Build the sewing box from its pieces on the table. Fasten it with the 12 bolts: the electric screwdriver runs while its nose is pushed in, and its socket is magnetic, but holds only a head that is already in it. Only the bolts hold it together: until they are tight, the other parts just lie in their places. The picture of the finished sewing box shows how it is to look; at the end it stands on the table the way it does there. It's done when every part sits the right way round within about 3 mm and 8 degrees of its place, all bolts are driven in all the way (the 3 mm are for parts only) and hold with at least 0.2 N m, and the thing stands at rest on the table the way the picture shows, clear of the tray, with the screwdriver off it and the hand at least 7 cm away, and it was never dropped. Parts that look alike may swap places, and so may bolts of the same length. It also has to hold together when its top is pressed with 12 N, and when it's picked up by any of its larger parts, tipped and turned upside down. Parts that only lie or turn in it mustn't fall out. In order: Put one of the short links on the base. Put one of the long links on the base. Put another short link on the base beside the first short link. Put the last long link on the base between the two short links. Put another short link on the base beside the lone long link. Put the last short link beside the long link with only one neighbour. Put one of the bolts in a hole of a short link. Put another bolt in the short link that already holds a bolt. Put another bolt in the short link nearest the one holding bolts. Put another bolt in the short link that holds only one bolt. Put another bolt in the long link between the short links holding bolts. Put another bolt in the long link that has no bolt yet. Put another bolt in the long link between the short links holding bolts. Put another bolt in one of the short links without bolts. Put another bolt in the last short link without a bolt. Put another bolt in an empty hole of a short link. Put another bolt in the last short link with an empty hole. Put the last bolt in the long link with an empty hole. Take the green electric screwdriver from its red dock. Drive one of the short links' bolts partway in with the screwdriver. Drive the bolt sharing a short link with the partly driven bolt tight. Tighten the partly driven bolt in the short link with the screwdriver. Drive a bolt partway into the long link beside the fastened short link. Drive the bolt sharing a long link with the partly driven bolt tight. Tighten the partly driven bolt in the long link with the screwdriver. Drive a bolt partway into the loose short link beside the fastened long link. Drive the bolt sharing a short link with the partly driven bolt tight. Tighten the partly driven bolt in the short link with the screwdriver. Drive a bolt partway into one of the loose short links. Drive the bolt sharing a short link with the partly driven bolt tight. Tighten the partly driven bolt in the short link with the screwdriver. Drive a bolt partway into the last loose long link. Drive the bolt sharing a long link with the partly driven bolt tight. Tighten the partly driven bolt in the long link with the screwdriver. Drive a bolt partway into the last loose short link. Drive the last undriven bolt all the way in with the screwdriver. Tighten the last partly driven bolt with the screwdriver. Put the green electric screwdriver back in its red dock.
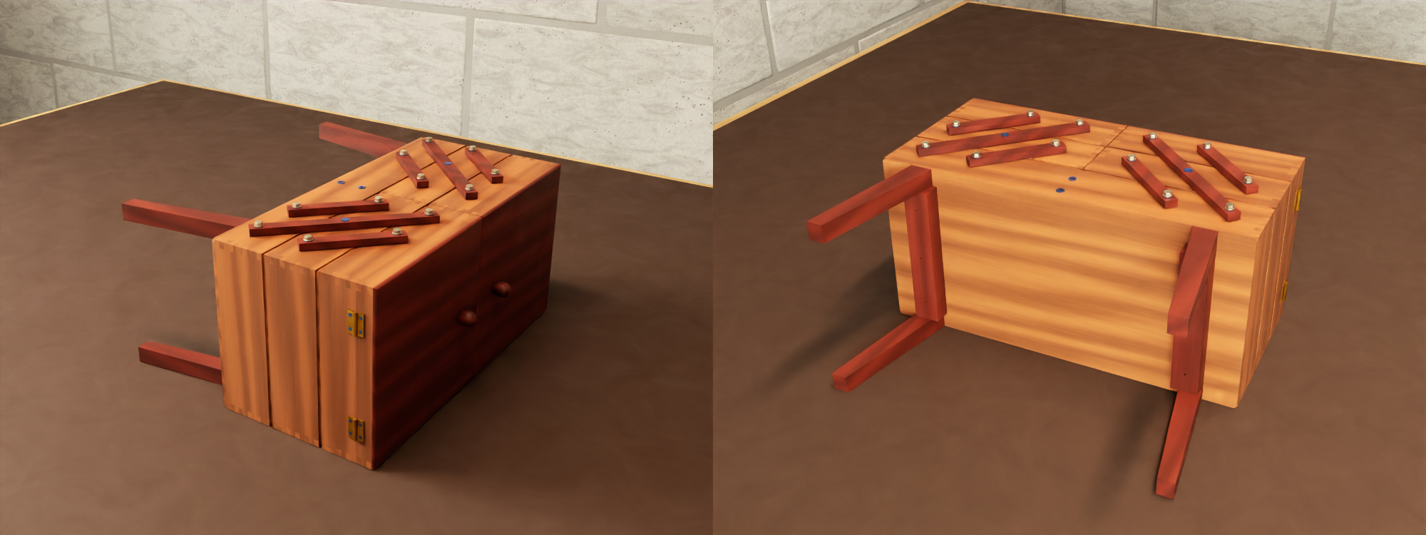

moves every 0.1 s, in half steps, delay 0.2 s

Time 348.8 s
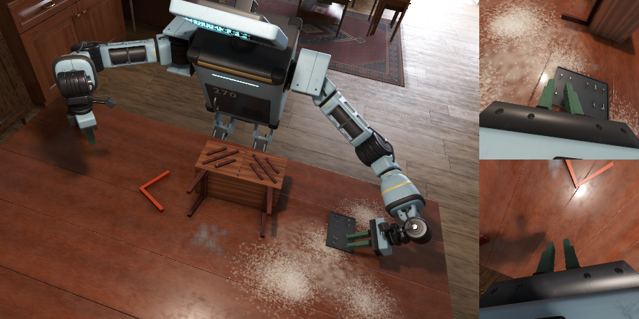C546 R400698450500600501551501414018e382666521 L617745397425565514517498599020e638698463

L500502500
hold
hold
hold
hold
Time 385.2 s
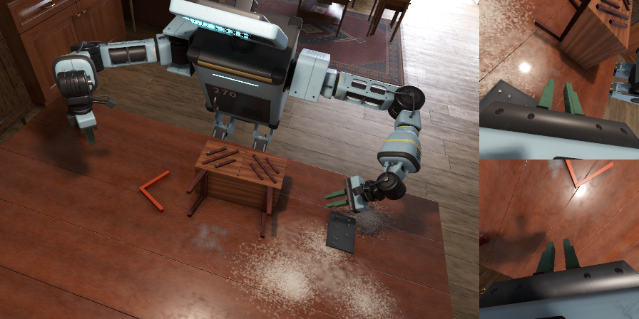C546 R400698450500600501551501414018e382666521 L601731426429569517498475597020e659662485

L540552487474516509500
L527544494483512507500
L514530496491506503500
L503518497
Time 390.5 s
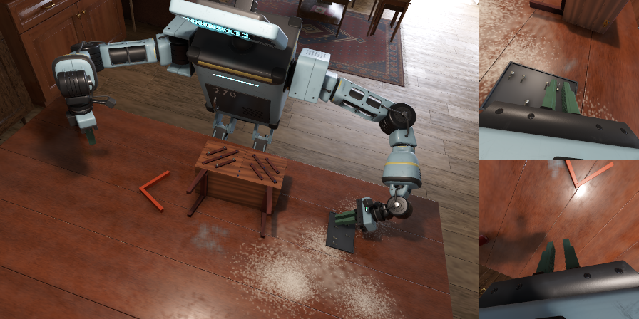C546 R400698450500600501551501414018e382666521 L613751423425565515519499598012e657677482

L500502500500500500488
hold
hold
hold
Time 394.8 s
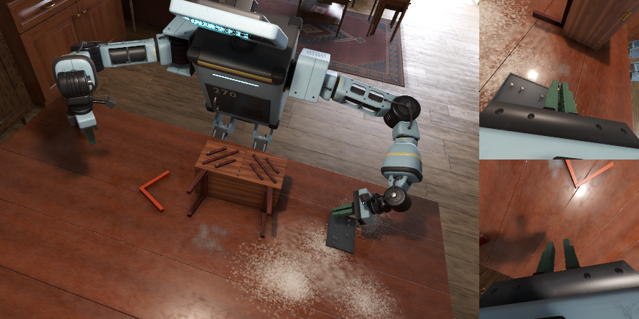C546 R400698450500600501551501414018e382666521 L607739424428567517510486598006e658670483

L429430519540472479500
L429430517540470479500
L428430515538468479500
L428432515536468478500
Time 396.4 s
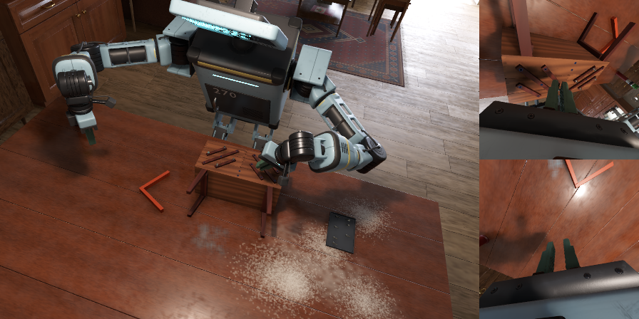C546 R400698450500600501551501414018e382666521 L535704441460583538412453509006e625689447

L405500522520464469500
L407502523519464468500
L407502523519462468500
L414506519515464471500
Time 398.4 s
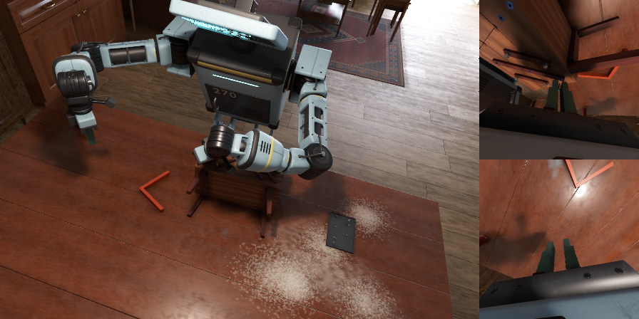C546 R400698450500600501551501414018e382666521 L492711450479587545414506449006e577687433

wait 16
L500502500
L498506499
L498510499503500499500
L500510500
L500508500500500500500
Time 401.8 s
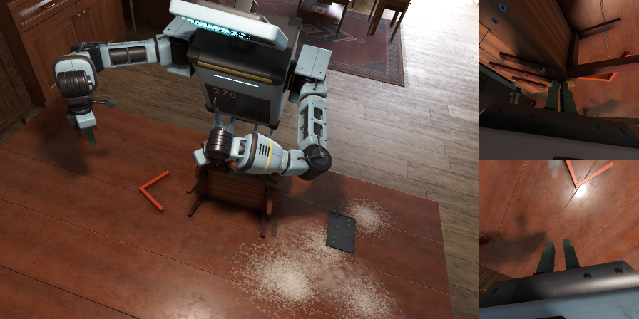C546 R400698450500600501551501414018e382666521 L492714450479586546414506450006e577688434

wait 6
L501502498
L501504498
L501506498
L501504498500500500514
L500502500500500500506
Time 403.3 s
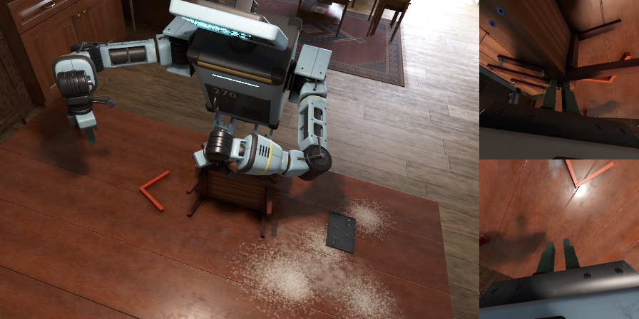C546 R400698450500600501551501414018e382666521 L492715450479586546414506450012e577689434

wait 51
L500498500
L500492500
L502484501
L507474498499498497500
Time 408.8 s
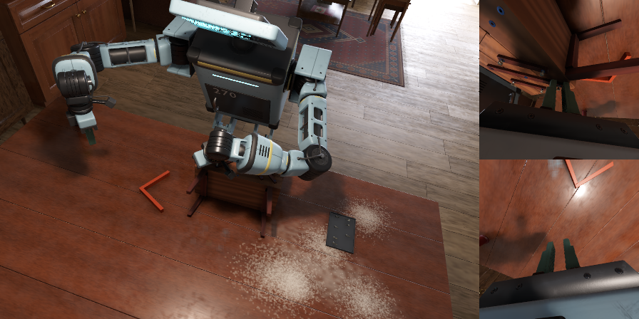C546 R400698450500600501551501414018e382666521 L492714450479586546414506450012e577689434

L514468494498498493508
L532468491496496486500
L555474484493494481500
L579486475491492476500e551450491
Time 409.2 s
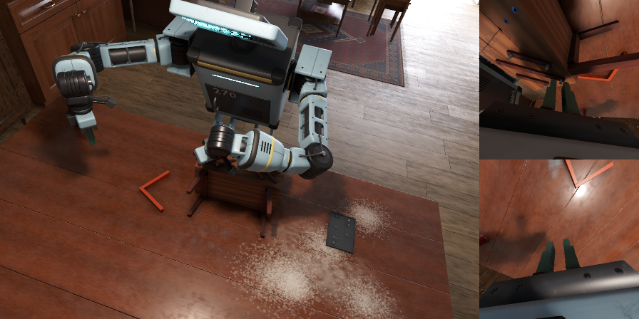C546 R400698450500600501551501414018e382666521 L494709449481587545414508449015e577685433

L596494470490492474500e569428493
L603498468488492471500e574428498
L605500468488490471500e570436505
L604500470486490472500e568436511
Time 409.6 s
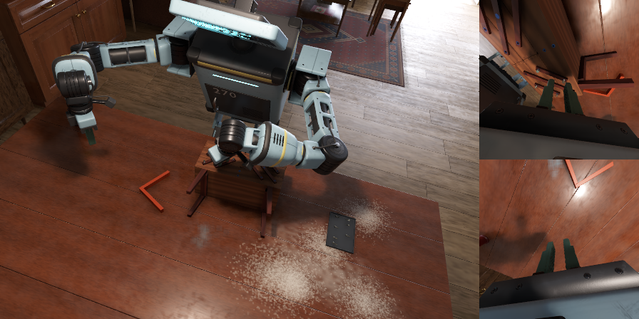C546 R400698450500600501551501414018e382666521 L509706444494592538420518443020e587674431

L604498470486490472500e564440516
L605500468484490472500e561446519
Re500500500 L605500466483490474500e557446524
L607500467483490474500e558452529
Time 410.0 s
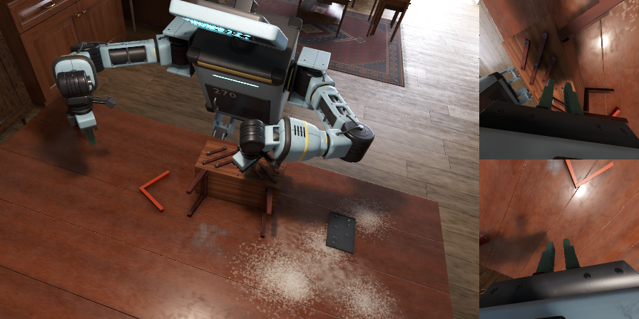C546 R400698450500600501551501414018e382666521 L532706438511595529429528435020e602661433

Re499494502 L608496465481490475500e555452532
L606502464483490476500e549458532
L601500465483490476500e543466530
Re500498500 L592500466478492476500e537466529
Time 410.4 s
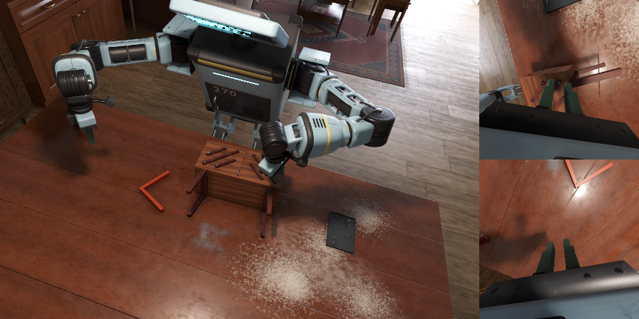C546 R400698450500600500551500414018e382665522 L556705430527595518441531426020e615650440

L591520470478492476500
L587532471480492477500
L585542470478492478500e532516519
L582554474477492480500
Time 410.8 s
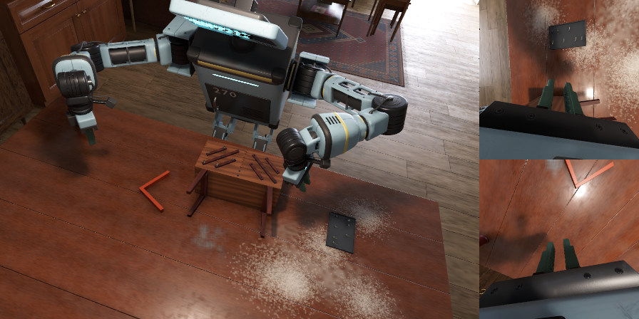C546 R400698450500600501551501414018e382666521 L577707423543590507452529417020e625645446

L579560475477492480500
L579564475475492479500
L579568475473494479500
L579568475473494481500
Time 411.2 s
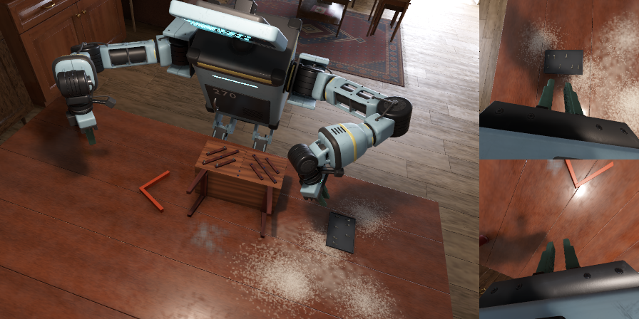C546 R400698450500600500551500414018e382667521 L595718417556583496461522410020e632650450

L575568476474494481500
L566566477478496485500e515548507
Re499494502 L554562482479496487500e514552509
L538552487484498491500
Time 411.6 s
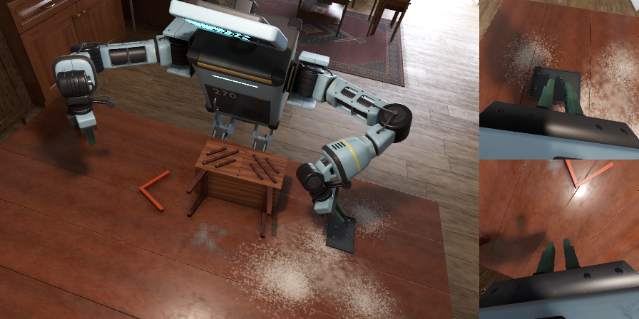C546 R400698450500600501551501414018e382667521 L612733412568572484468509406020e636658452

L524538491489500494500
L511532497
L501514496498500499500
L498508499
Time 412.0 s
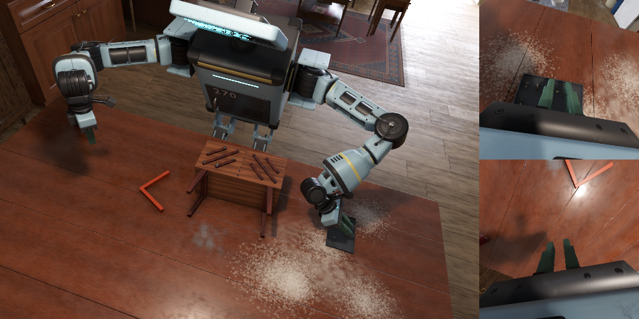C546 R400698450500600501551501414018e382666521 L622745409573564478470501404020e637667452

hold
L500500500
hold
hold
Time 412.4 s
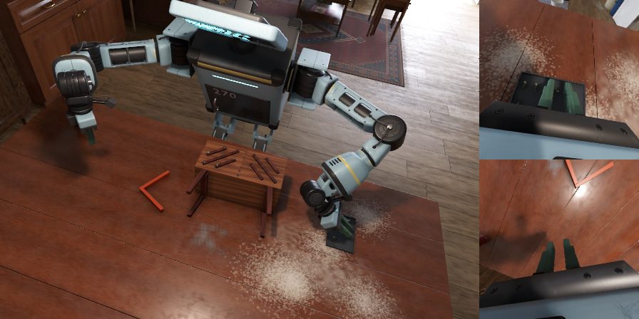C546 R400698450500600501551501414018e382666521 L622747409574564477470500404020e637668452

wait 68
L500500500500500500492
L500504500
L500510500500502500500
L499516497e499512502
Re500500500 L499518497500502500500
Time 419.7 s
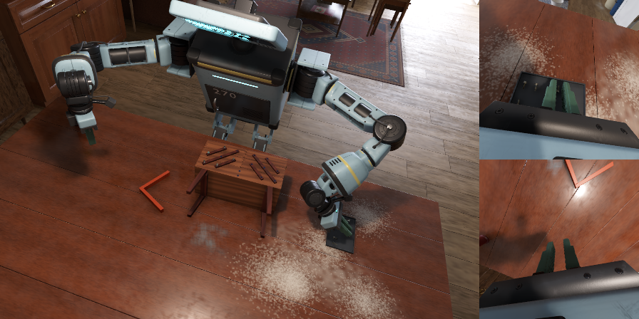C546 R400698450500600501551501414018e382666521 L622747409574564477470500405012e637668452

L500516500
L500512500
hold
L500502500
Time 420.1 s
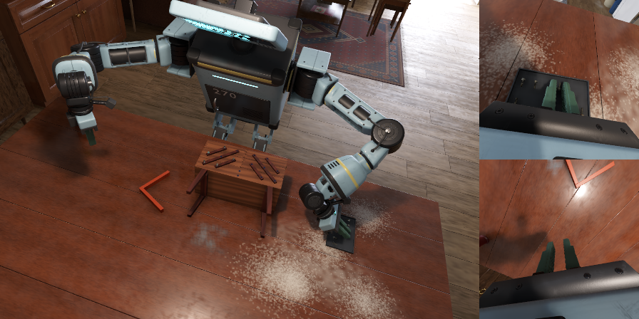C546 R400698450500600501551501414018e382666521 L622751409573564476469500405012e636671452

L500502500500500500488
hold
L500500500
hold
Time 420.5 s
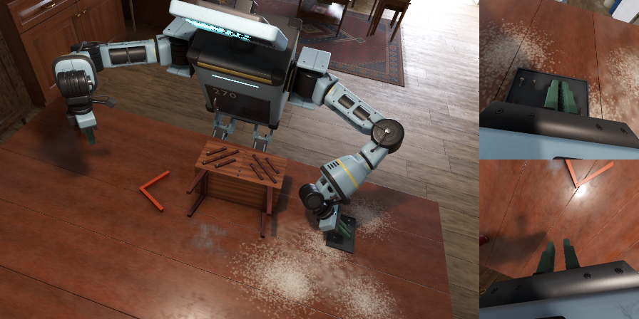C546 R400698450500600501551501414018e382666521 L622751408573564476469500405006e636671452

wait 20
L500496500
L499490502
L497482503501500503500
L492472506502500507500
L478460510507500513500
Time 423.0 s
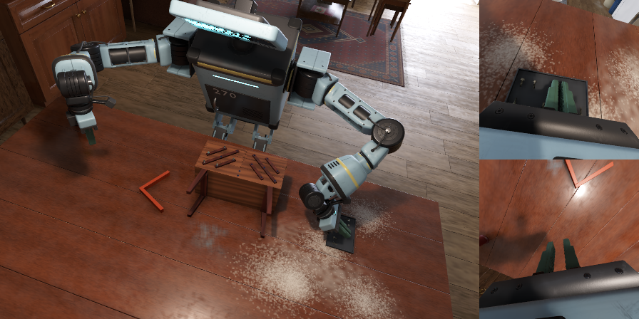C546 R400698450500600501551501414018e382666521 L622750409573564476469500405006e637671452

L464450514512500521500
L450442518516500530500
L438438522518500537500
L433438525518502541500
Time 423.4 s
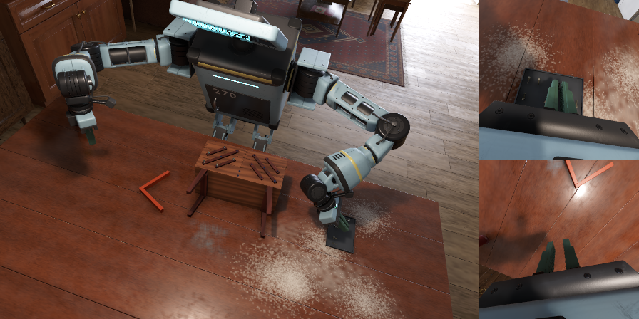C546 R400698450500600501551501414018e382666521 L617742411567572479469501405006e640667455

L430438528520502544500
L428438530522500545500
L426438529522500545500e507478511
Re500500500 L423436530519502546500
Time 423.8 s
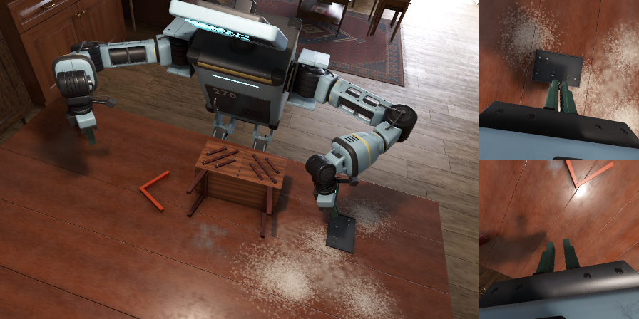C546 R400698450500600501551501414018e382666521 L603728416542590489467504406006e645663460

L421436530519502546500e504484508
L421444531520502544500
L417450530517502545500
L412468533517500545500
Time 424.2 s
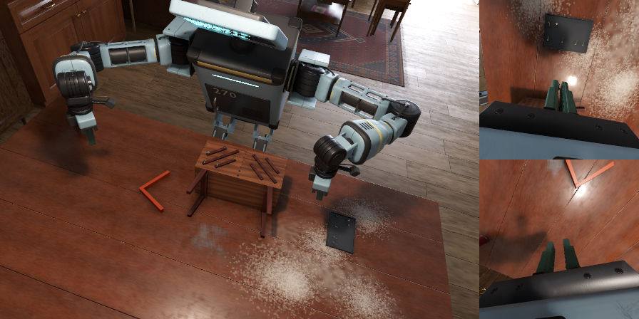C546 R400698450500600501551501414018e382666521 L587715423510599503464507407006e646660462

L408478532517500545500
L411490530518502543500
L421502530515502538500e495506494
Re501506498 L440510525510500528500
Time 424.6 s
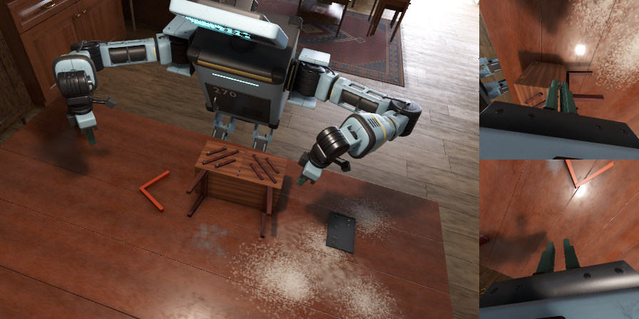C546 R400698450500600501551501414018e382665522 L568706429477596515461505408006e645659462

L459516516507500519500e497508497
Re501506498 L476520509505500512500
L489514501e500500500
L499516502
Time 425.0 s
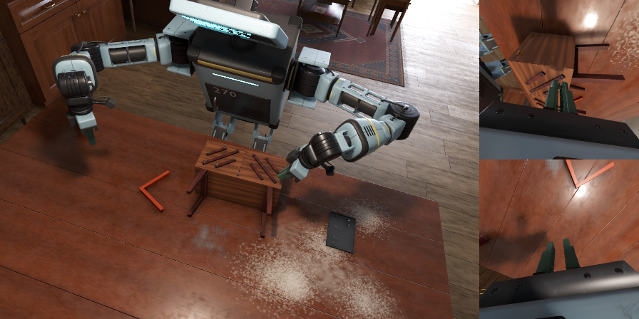C546 R400698450500600501551501414018e382666522 L555708435458588523459504409006e645661460

hold
L499504502
hold
hold
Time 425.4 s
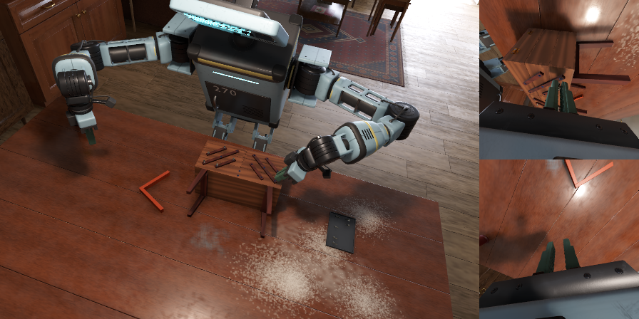C546 R400698450500600501551501414018e382665522 L553710435455586524459504409006e645661460

hold
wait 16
L499504497505500497500
L499510497508500496500
L498512499
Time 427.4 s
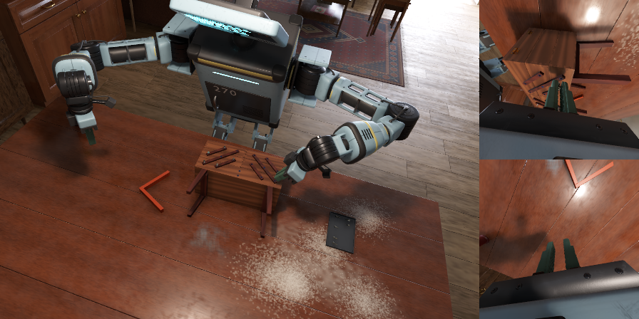C546 R400698450500600501551501414018e382665522 L553710435455586524459504409006e644661460

L498508499
L500506500
hold
L500502500
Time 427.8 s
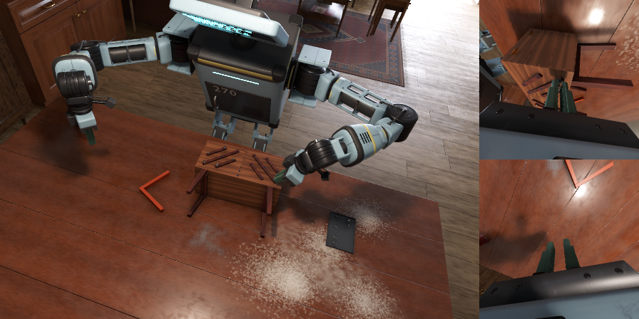C546 R400698450500600501551501414018e382665522 L553712435457586527459508409006e643662459

L500502500
L499502502
hold
L502504501
hold
L501504498
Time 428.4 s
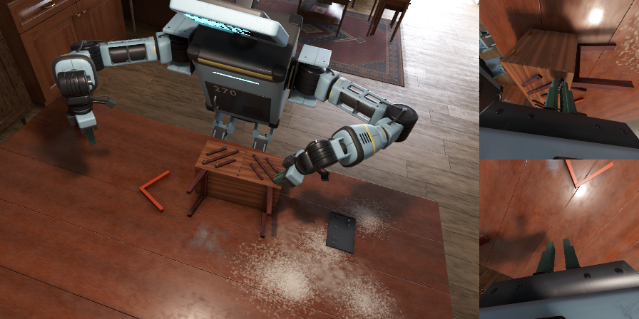C546 R400698450500600501551501414018e382665522 L553713435457586527459507409006e643662459

hold
hold
L500506500
hold
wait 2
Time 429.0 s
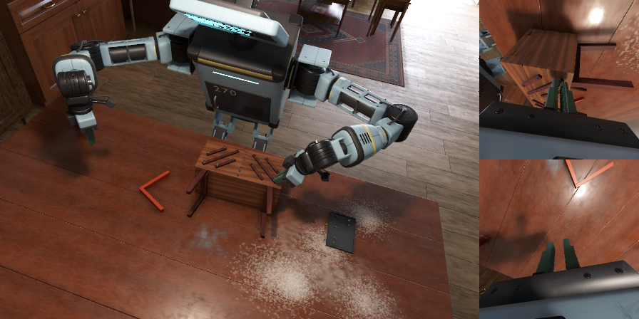C546 R400698450500600501551501414018e382665522 L553713435457586527459507409006e643662459

hold
hold
hold
hold
L500504500
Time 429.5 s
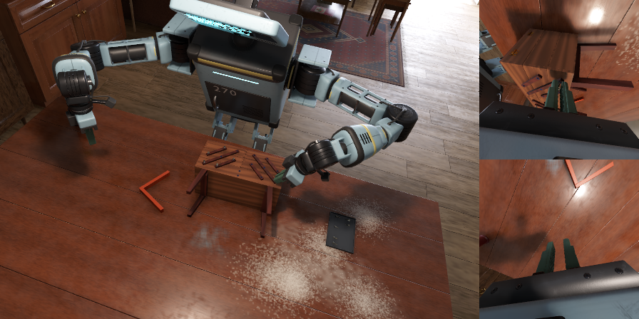C546 R400698450500600501551501414018e382665522 L553713435457586527459507409006e643662459

L500500500
L500494500
L500488500
L499486502
hold
L500496500
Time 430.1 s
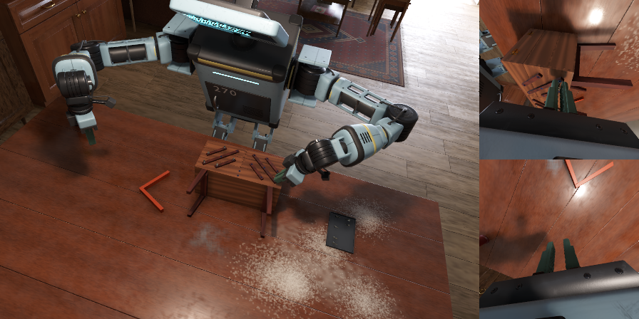C546 R400698450500600501551501414018e382665522 L553712435457586527459507409006e643662459

hold
hold
hold
hold
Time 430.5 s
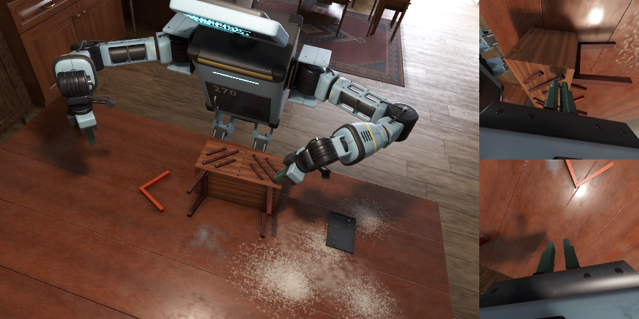C546 R400698450500600501551501414018e382665522 L553710435457586527459507409006e643661459

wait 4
L500502500
L500504500
L502506501
L502508501
L500508500
L500506500
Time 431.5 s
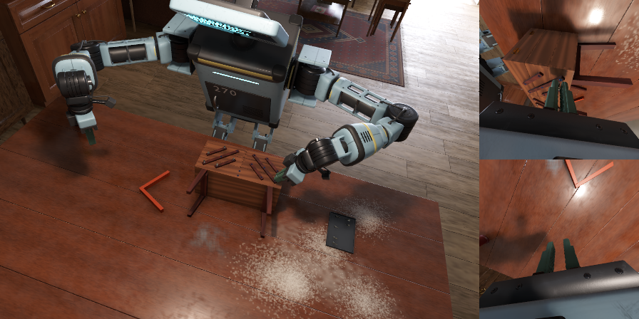C546 R400698450500600501551501414018e382665522 L553711435457586527459507409006e643662459

L500504500
L501504498
hold
L500502500
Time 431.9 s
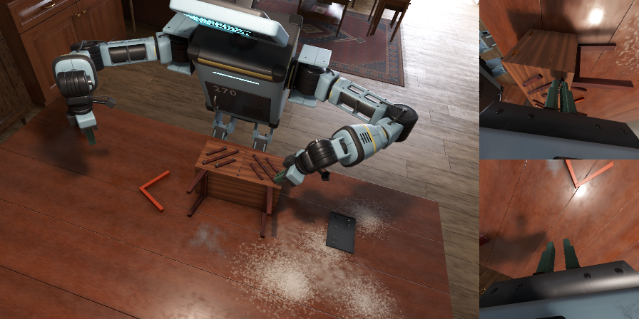C546 R400698450500600501551501414018e382665522 L553712435457586527459507409006e643662459

L499502502
hold
hold
L498500499
hold
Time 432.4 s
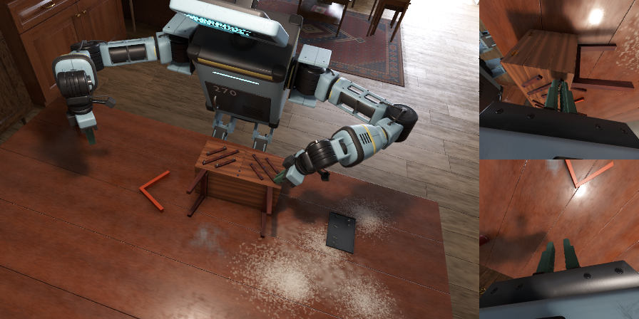C546 R400698450500600501551501414018e382665522 L553713435457586527459507409006e643662459

L501502498
hold
hold
hold
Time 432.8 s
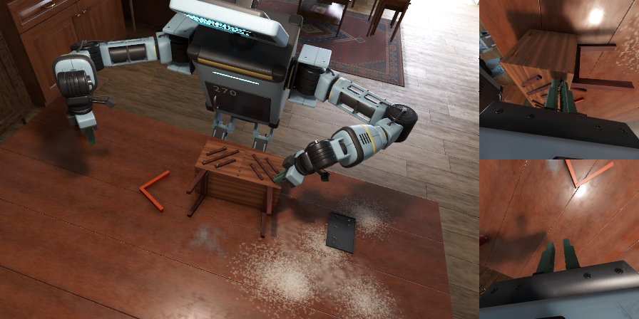C546 R400698450500600501551501414018e382665522 L553713435457586527459507409006e643662459

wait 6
L500502500
L500504500
L500506500
L500506500500500500515
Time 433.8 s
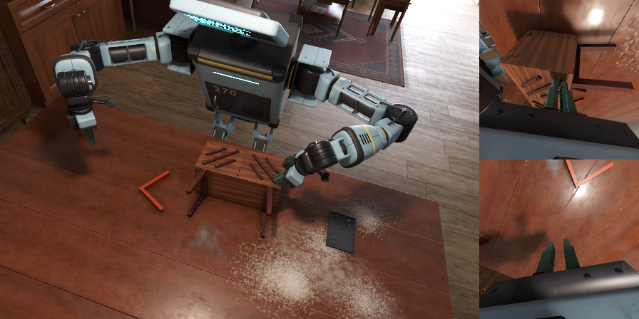C546 R400698450500600501551501414018e382665522 L553713435457586527459507409006e643662459

L498502499500500500506
hold
hold
hold
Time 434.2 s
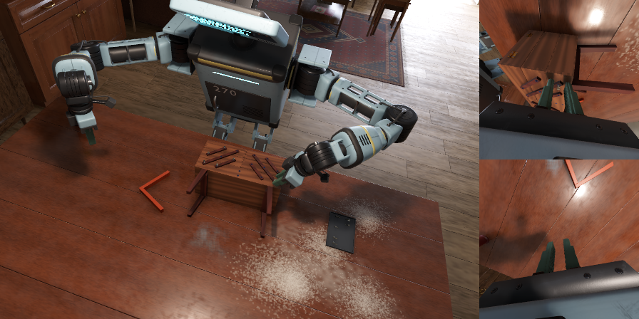C546 R400698450500600501551501414018e382665522 L553714435457586527459508409014e643663459

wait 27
L503496499
L503490499
L503480499499504502500
L504470499497508503508
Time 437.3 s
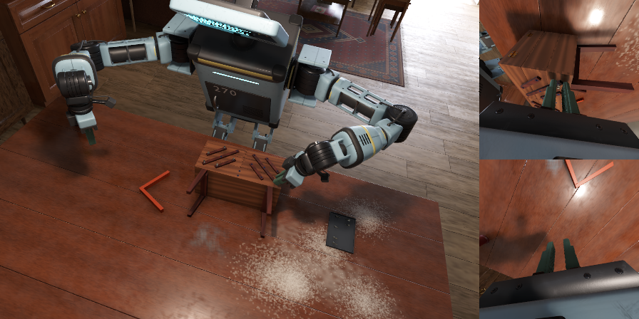C546 R400698450500600501551501414018e382665522 L553714434457586527459507409012e643663459

L511468497489518509500
L522470497483528514500
L538478493477538518500
L550488489472546523500
